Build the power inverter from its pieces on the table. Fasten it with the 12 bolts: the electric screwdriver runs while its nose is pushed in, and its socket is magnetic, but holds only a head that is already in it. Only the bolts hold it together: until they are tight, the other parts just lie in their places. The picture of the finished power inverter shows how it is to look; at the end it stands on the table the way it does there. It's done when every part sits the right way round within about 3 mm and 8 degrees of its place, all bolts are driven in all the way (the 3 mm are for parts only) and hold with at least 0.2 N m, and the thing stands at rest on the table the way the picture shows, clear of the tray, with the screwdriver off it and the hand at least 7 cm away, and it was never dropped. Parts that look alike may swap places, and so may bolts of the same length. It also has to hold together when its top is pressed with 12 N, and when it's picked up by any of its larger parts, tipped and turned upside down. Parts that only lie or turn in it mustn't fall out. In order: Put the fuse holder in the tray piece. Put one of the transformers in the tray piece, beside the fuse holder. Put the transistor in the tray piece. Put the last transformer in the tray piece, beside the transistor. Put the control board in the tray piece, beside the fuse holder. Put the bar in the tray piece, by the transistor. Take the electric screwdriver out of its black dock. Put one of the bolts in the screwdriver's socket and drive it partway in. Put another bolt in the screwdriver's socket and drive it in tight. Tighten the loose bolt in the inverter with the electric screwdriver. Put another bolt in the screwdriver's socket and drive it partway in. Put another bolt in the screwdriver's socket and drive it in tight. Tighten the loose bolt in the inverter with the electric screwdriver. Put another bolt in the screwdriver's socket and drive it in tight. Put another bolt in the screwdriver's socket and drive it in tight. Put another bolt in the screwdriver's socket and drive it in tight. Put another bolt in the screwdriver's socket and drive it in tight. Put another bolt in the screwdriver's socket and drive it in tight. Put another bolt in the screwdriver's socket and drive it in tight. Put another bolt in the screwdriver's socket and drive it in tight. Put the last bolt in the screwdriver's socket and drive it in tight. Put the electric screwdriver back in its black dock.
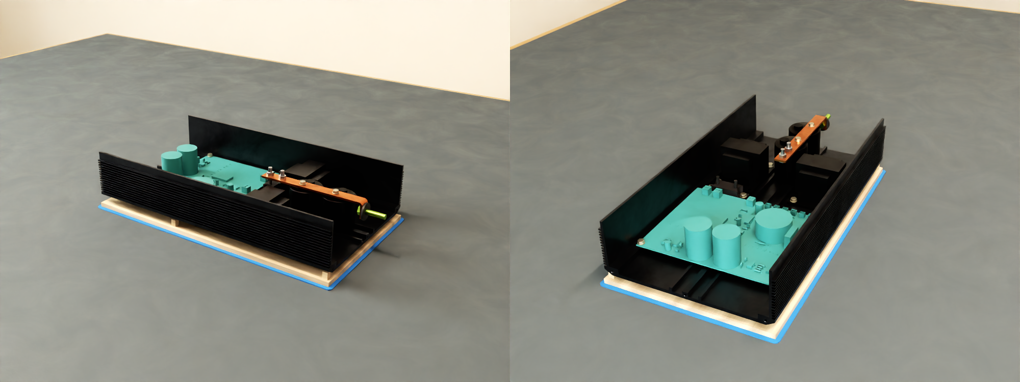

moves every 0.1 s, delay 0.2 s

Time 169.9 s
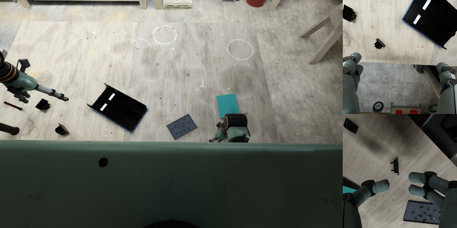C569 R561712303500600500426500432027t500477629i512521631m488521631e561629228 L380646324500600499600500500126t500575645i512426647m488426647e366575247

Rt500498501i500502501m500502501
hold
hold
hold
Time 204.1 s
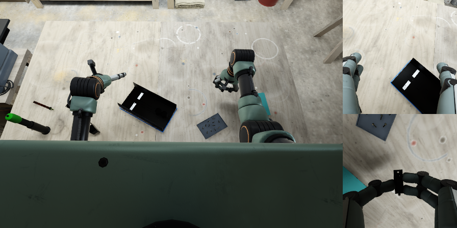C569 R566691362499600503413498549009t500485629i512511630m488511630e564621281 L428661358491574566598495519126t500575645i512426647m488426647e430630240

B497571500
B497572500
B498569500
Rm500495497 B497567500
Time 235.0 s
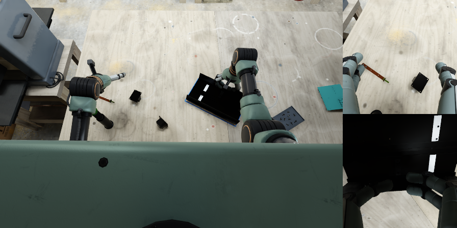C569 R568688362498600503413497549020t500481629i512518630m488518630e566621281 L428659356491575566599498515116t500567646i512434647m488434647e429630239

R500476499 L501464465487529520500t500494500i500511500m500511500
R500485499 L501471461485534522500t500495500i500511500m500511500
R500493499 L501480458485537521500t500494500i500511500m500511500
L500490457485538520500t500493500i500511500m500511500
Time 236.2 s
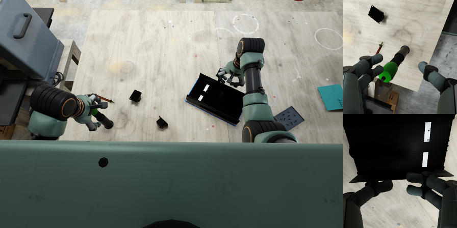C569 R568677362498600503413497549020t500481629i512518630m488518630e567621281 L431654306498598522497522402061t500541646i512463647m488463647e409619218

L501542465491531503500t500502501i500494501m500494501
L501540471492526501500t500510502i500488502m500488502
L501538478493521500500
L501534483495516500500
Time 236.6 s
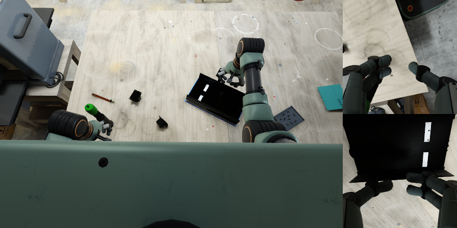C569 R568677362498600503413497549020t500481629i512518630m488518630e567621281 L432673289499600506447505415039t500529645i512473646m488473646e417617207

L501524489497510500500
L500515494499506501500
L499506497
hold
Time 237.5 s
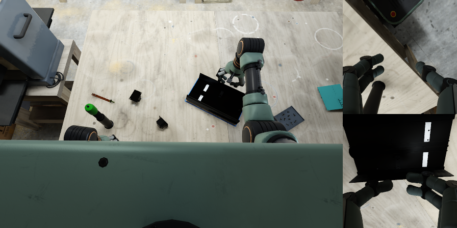C569 R568678362498600503413497549020t500481629i512518630m488518630e567621281 L433687282499600500430499429055t500537646i512464646m488464646e423617204

B500481501
L502499499500500500500 B501467501
B501455501
B501446501
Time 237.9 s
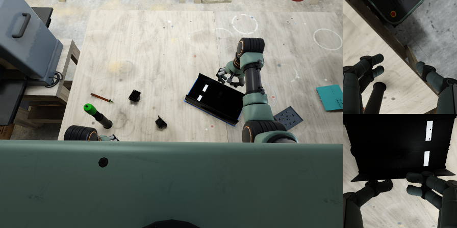C569 R569677362499600503413498549020t500481629i512518630m488518630e572621281 L434688282500600500430500429055t500537646i512464646m488464646e428617204

B501440502
B501439502
B501440502
B501443502
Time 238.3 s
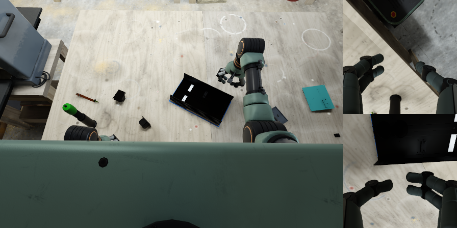C569 R567678362498600503413497549020t500481629i512518630m488518630e569621281 L432687282500600500430499429055t500537646i512464646m488464646e426617204

B501450502
B500461501
B500474500
L496500499 B500487500
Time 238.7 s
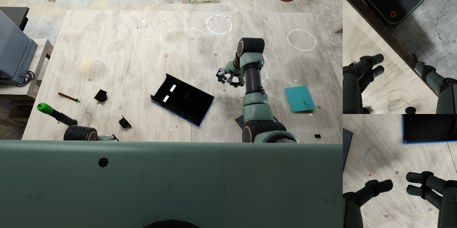C569 R567678362498600503413497549020t500481629i512518630m488518630e567621281 L432687282499600500430499429055t500537646i512464646m488464646e423617204

hold
hold
hold
hold
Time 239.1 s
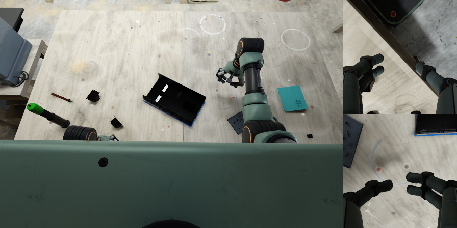C569 R567678362498600503413497549020t500481629i512518630m488518630e566621281 L432687282499600500430499429055t500537646i512464646m488464646e422617204

hold
hold
hold
hold
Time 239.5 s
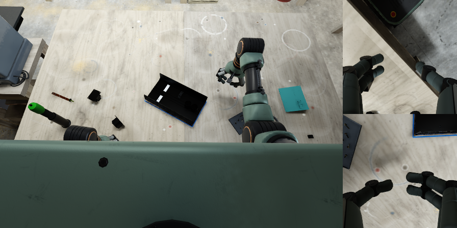C569 R567678362498600503413497549020t500481629i512518630m488518630e566621281 L432687282500600500430500429055t500537646i512464646m488464646e423617204

hold
hold
hold
L501499504
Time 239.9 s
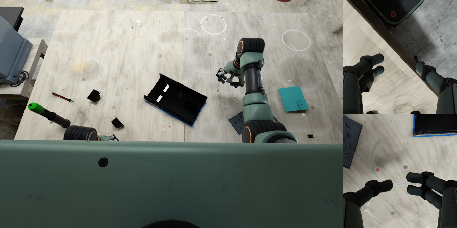C569 R568677362498600503413497549020t500481629i512518630m488518630e567621281 L433687282500600500430500429055t500537646i512464646m488464646e423617204

L500499510
L499500519
L499500528
L499499536
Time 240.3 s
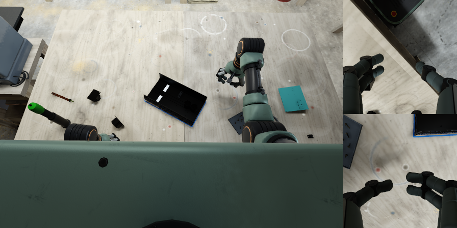C569 R568677362498600503413497549020t500481629i512518630m488518630e567621281 L432687285500600500430500429055t500537646i512464646m488464646e423620208

L499499539
L500499541
L500499542
L500499538
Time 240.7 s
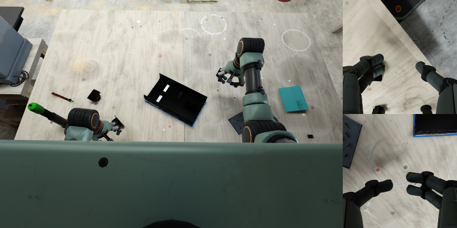C569 R568678362498600503413497549020t500481629i512518630m488518630e567621281 L432687301500600499430499429055t500537646i512464646m488464646e426627224

L499499531
L499499522
L500499512
hold
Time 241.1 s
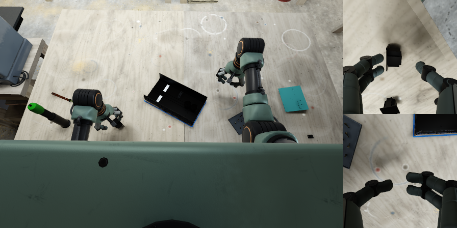C569 R568678362498600503413497549020t500481629i512518630m488518630e567622280 L431687317500600499430499429055t500537646i512464646m488464646e428629238

L500499500
hold
hold
hold
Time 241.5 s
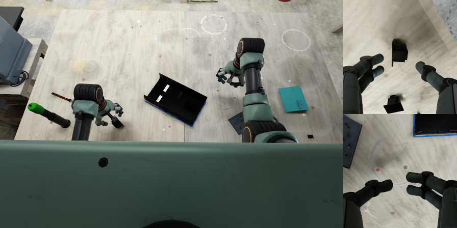C569 R568677362498600503413497549020t500481629i512518630m488518630e567622281 L432687319500600500430500429055t500537646i512464646m488464646e429630240

hold
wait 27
L501503499
L501508499500501500500
L500515499
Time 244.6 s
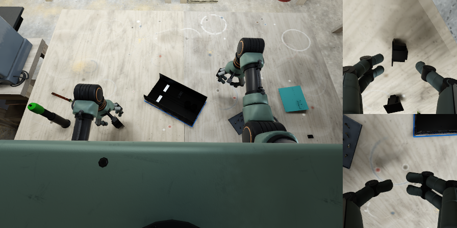C569 R568678362498600503413497549020t500481629i512518630m488518630e567621281 L432688319500600500430500429055t500537646i512464646m488464646e429630240

L500521499501501500500
L500523499
L500522498501501499500
L501518499
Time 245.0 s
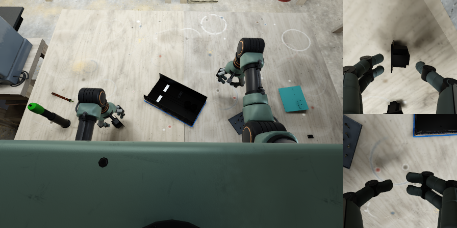C569 R568678362498600503413497549020t500481629i512518630m488518630e567621281 L432696319500600500429500430055t500537646i512464646m488464646e430630240

L500514500
L500509500
L500505499
hold
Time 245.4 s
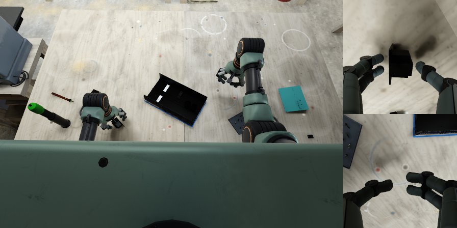C569 R568678362498600503413497549020t500481629i512518630m488518630e567622281 L432703319501600500428501430055t500537646i512464646m488464646e431630240

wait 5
Lt500495500i500505500m500505500
hold
Lt500495500i500505500m500505500
Lt500495500i500505500m500505500
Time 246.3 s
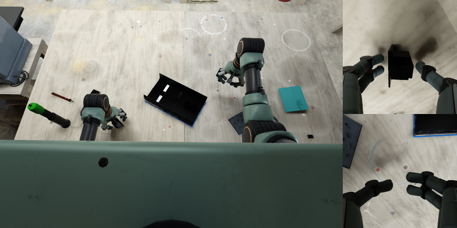C569 R568678362498600503413497549020t500481629i512518630m488518630e567621281 L432704319501600501428501430051t500534646i512466647m488466647e431630240

Lt500495500i500505500m500505500
Lt500495500i500505500m500505500
Lt500495500i500505500m500505500
Lt500499500i500505500m500505500
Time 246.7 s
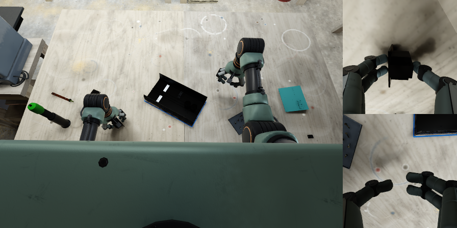C569 R568678362498600503413497549020t500481629i512518630m488518630e567621281 L432704319501600501428501430038t500528646i512473647m488473647e431630240

Li500505500m500505500
Lt500495498i500503499m500503499
Lt500480493i500512496m500512496
Lt500469486i500521492m500521492
Lt500465483i500525490m500525490
hold
L500497500t500467484i500526490m500526490
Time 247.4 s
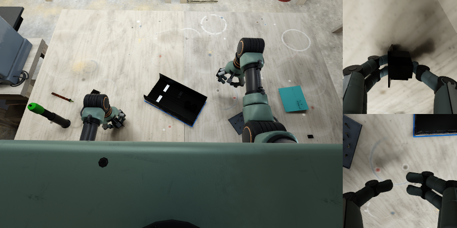C569 R568677362498600503413497549020t500481629i512518630m488518630e567622281 L432704319501600501428501430031t500524645i512477646m488477646e431630240

L500493500
L500488500
L500482499
L500478498
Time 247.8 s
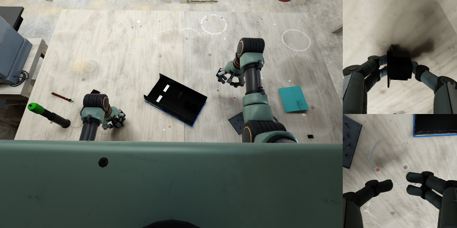C569 R568678362498600503413497549020t500481629i512518630m488518630e567621280 L432702319501600501428501430030t500524645i512477646m488477646e431630240

L501477498
L501478499
L500481500
L500486499
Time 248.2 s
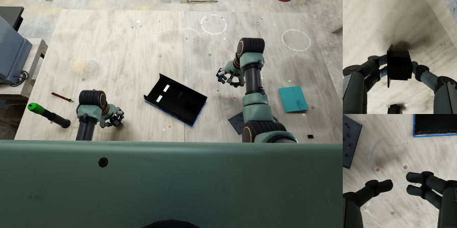C569 R568677362498600503413497549020t500481629i512518630m488518630e567622280 L432694319501600501428501430030t500524645i512477646m488477646e430630239

L500492499
L500496499
Li500526489
Lm500526489
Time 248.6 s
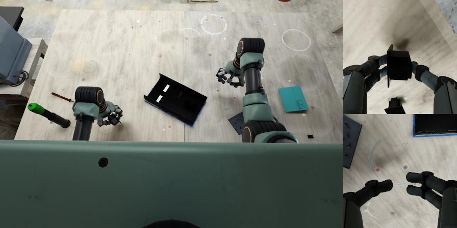C569 R568678362498600503413497549020t500481629i512518630m488518630e567621280 L432690319501600501428501430030t500524645i512477646m488477646e429629239

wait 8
Lt500468485
hold
hold
hold
hold
hold
hold
hold
Rt500500501i500501501m500501501
Rt500493508i500508507m500508507
Rt500477516i500526516m500526516
Rt500459516i500539516m500539516
Rt500457509i500542509m500542509
Ri500528501m500528501
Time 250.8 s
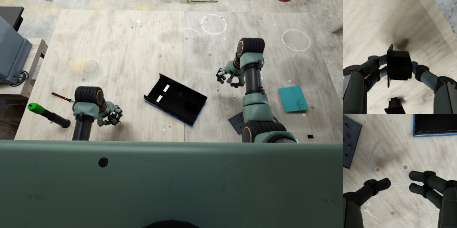C569 R568678362498600503413497549051t500466642i512534643m488534643e567622280 L432690319501600501428501430030t500524645i512477646m488477646e429629239

Rt500483498i500518498m500518498
Rt500492498i500509498
Li500527489
hold
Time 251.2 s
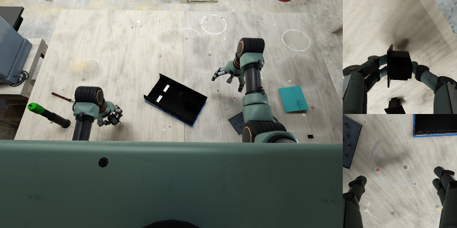C569 R568678362498600503413497549126t500427647i512571647m488572647e567622280 L432690319501600501428501430030t500524645i512477646m488477646e429629239

R499498499500498501500t500505500i500495500m500494500 L502497500500498500500
R494494501500493503500t500512500i500488500m500488500 L506494503499494499500
R487489503499487506500i500489500 L512491507498487496500
R478483505499477510500t500509499i500490499m500490499 L520486514497477493500
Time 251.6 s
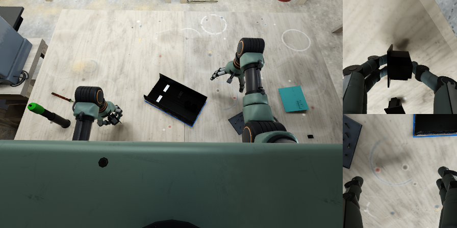C569 R567677362497600503412496547124t500429646i512570647m488570647e567621281 L432689319501600500430501428030t500524645i512477646m488477646e430630240

R470477507500469515500t500507499i500490499m500490499 L526482520495470492500m500527489
R465474509502464518500t500506500i500489500m500489500 L530479524492465491500
R462472511504461519500t500506500i500488500m500488500 L532478526490462490500
R460470510506461520500t500507500i500488500m500488500 L534478526489462490500
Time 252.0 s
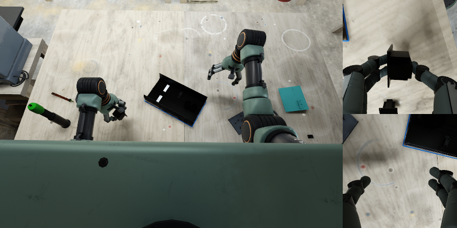C569 R556669364479598497403480511097t500441645i512555646m488556647e566617288 L442684326512599496461501408030t500524645i512477646m488477646e434630251

R461469509508463521500t500508500i500489500m500488500 L534479524487463490500
R462470509511463522500t500508500i500495500m500495500 L534477524485463491500
R463472509513464523500t500508500i500496500m500496500 L532476525484465492500
R461471509515465524500t500509500 L533477526482465492500
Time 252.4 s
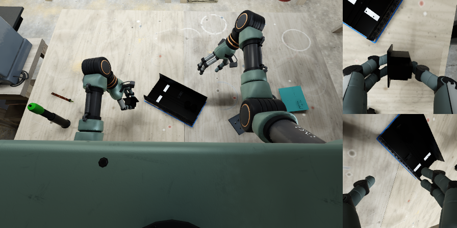C569 R538657369455588488423455455075t500449646i512542647m488542647e563610298 L457675338530595490515485402030t500524645i512477646m488477646e439628265

R461472509516467524500t500499500m500498500 L533479526481466493500
R465475508516472521500t500503500i500494500m500494500 L533479524479468494500
R472479506514478518500t500507499i500491499m500491499 L534479524478469495500
R483486502509486513500t500511499i500491499m500491499 L533479524477471496500t500468486
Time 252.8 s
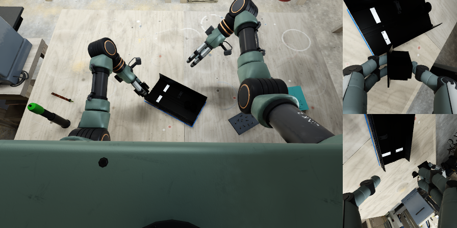C569 R521645373435573476475451417067t500455646i512540647m488540647e559598307 L471667349547587484557456430030t500524645i512477646m488477646e444622280

R491491499506492508500t500502500i500504500m500504500 L535478525475472496500
R497496498503496503500 L535477525473473498500
R499498498 L534478524473476499500
L530481522476479500500
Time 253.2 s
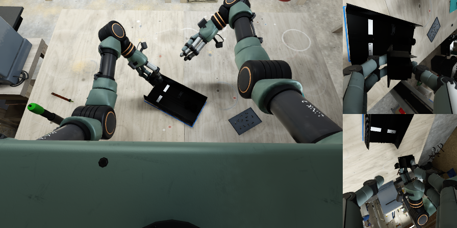C569 R514640374429564472499459409055t500462645i512535646m488535646e558593311 L486658360560576476574435480030t500524645i512477646m488477646e448612295

Ri500501500m500501500 L524484517481483500500
L515488510487489500500
L507491505493494500500
L502495500
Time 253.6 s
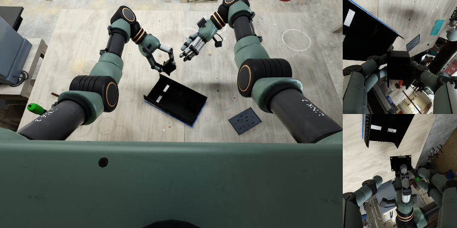C569 R514640374429565471500459409061t500460646i512539646m488539646e557593311 L498651369568567470573436523030t500524645i512477646m488477646e451598307

R500498497 L500496498500499500500
hold
hold
L499498498
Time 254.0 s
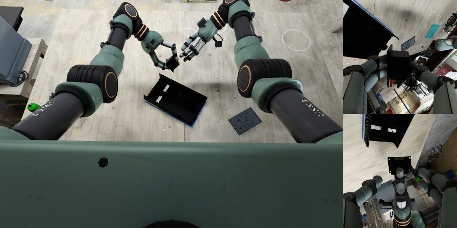C569 R514640374429565472500459409061t500460646i512539646m488539646e557593311 L500650370569566470572437528030t500524645i512477646m488477646e451597308

hold
hold
hold
hold
hold
hold
hold
Li500527488
hold
hold
Lt500469486
hold
hold
hold
hold
hold
hold
hold
hold
Lm500527488
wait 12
R498500497
R496503495
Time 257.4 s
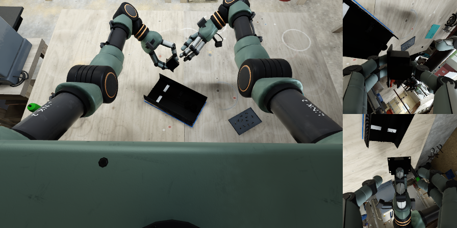C569 R514640374429565472500459409061t500460646i512539646m488539646e557593311 L500650370569566470572437528030t500524645i512477646m488477646e451597308

R492506494
R488509494500500501500
R486511493
R485512492
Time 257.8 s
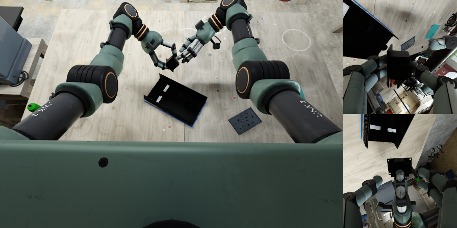C569 R511643373429564471500459409061t500460646i512539646m488539646e556594310 L500650370569566470572437528030t500524645i512477646m488477646e451597308

R486511492
R489508493
R492505494
R495503495
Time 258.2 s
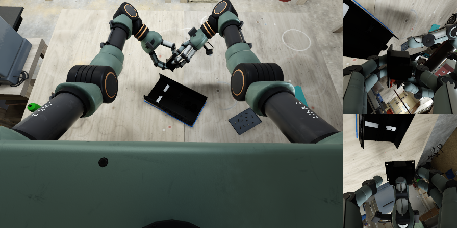C569 R505648371429564471500459409061t500460646i512539646m488539646e553595309 L500650370569566470572437528030t500524645i512477646m488477646e451597308

hold
hold
hold
hold
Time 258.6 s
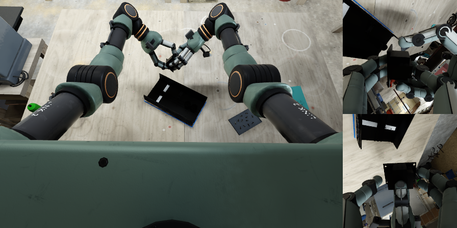C569 R503649370429564471500459409061t500460646i512539646m488539646e552595309 L500650370569566470572437528030t500524645i512477646m488477646e451597308

hold
Rt500504500i500496500m500496500
Rt500505500i500495500m500495500
Rt500505500i500495500m500495500
Rt500505500i500495500m500495500
Rt500505500i500495500m500495500
Rt500505500i500495500m500495500
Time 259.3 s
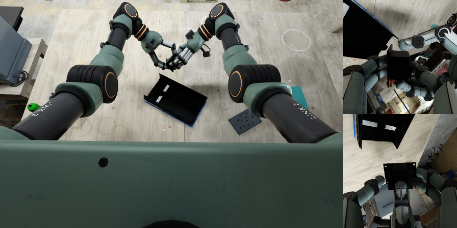C569 R504649370429564471500459409051t500466646i512534646m488534647e552595309 L500650370569566470572437528030t500524645i512477646m488477646e451597308

Rt500505500i500495500m500495500
Rt500505500i500495500m500495500
Rt500505500i500495500m500495500
Rt500501500i500499500m500499500 L500498497i500528488
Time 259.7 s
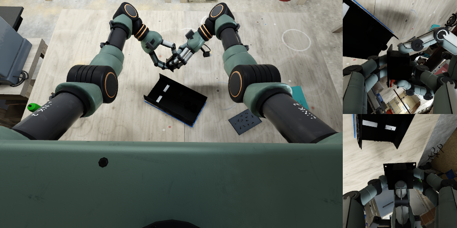C569 R504649370429564471500459409040t500472646i512529647m488529647e552595309 L500650370569566470572437528030t500524645i512477646m488477646e451597308

Rt500514495i500490497m500490497
Rt500526489i500480493m500480493
Rt500534483i500473490m500473490
hold
Ri500473490m500473490
Rt500533485
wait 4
Lt500481493i500517494m500517494
Lt500497499i500503499m500503499
Lt500501500i500499500m500499500
Rt500532485 Lt500502500i500498500m500498500
Lt500503500i500497500m500497500
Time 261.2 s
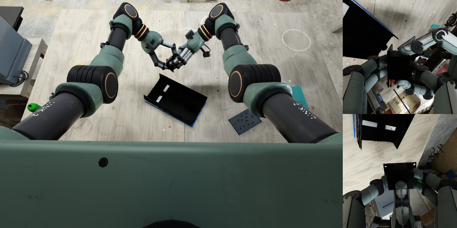C569 R503649370429564471500459409035t500475645i512527646m488527646e552595309 L500650370569566470572437528034t500526645i512475646m488475646e451597308

Lt500506500i500494500m500494500
Lt500509500i500491500m500491500
Lm500493500
hold
hold
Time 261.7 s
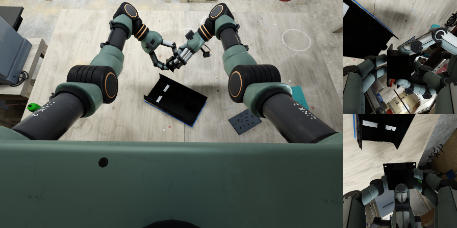C569 R503650370429564471500459409035t500475644i512527646m488527646e552596309 L500650370569566470572437528048t500533645i512468646m488468646e451597308

L497496499
L488488502
L481481505
L479479506
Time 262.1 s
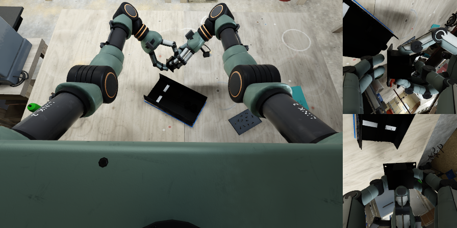C569 R503649370429564471500459409035t500475644i512527646m488527646e552596309 L499649370569566470572437528053t500536645i512465646m488466646e450596309

L482482504
L490490501
hold
hold
